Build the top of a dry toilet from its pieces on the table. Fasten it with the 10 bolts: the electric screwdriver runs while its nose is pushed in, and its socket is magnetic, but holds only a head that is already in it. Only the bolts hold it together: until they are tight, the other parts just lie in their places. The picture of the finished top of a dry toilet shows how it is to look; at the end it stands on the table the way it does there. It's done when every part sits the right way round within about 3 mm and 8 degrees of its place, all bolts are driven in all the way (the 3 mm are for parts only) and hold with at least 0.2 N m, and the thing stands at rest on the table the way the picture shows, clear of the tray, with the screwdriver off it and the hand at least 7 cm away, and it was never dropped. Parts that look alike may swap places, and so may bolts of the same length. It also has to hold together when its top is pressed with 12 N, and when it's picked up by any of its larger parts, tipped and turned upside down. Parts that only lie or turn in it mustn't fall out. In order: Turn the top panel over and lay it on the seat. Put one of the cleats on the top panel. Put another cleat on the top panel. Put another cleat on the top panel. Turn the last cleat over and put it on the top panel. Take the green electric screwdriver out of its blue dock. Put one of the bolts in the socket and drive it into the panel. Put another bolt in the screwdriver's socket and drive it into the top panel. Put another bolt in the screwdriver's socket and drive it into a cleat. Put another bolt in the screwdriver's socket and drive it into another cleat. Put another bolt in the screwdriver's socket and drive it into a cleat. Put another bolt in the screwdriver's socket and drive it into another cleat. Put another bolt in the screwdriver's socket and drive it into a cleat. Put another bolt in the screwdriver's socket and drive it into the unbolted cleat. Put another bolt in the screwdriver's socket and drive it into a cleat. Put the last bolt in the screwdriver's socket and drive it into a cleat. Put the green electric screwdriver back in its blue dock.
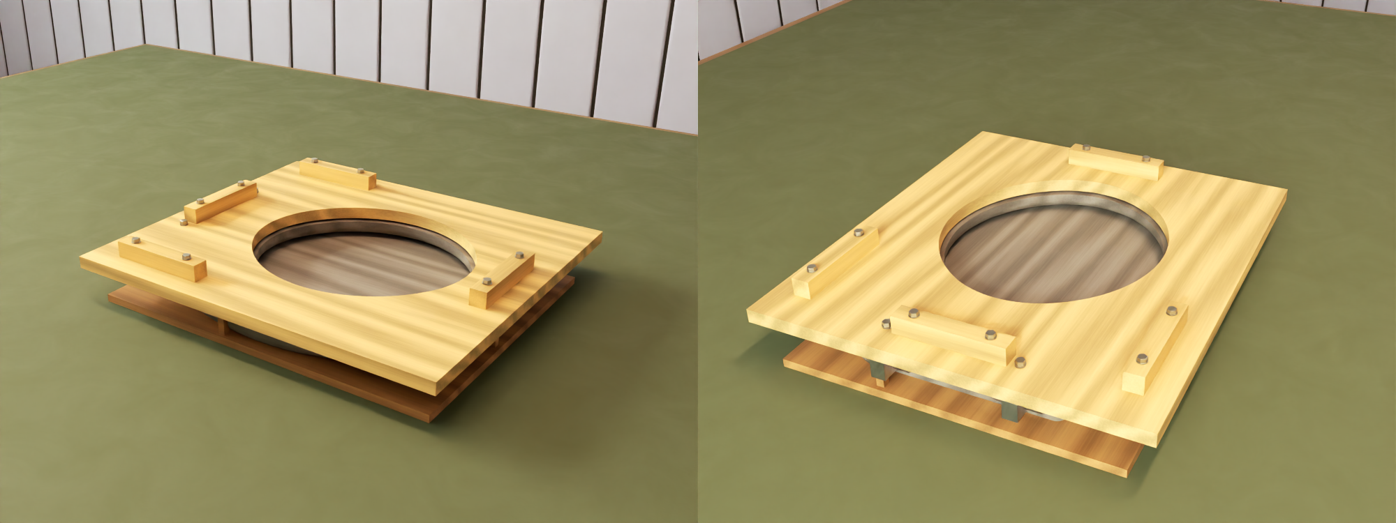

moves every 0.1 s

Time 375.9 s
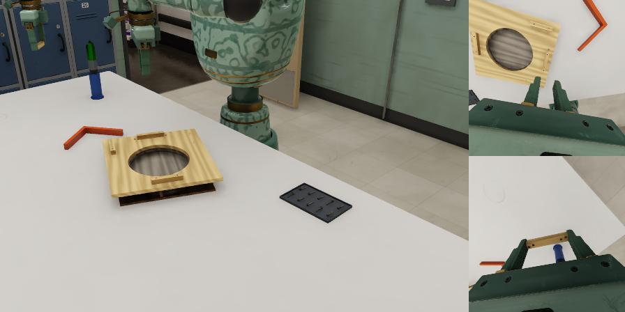C527 R328613673501600499496501600076e390564711 L439602566498600501469498595025e504549530

R525500481493507493500 L502499502507494505500
R531499475491509491500 L503498502509492507500
R535499471491511489500 L503498503511491508504
R537499469490512487500 L503497503512490508500
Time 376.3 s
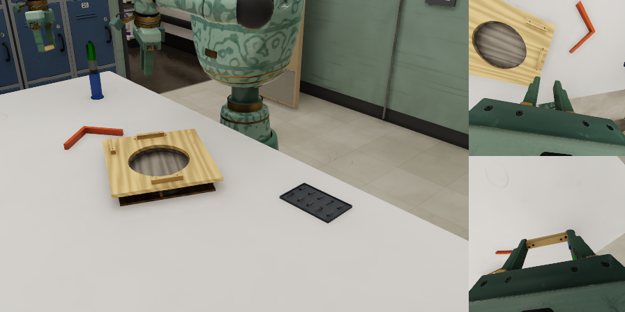C527 R338613664510599488508511599076e391565714 L440602567490599512461485591027e512553528

R538498469490511487500 L503497503513490507500
R538497470491511487500 L504497503513490507500
R538496470491511486500 L504496503513490507500
R537496470491511486500 L504495503513490507500
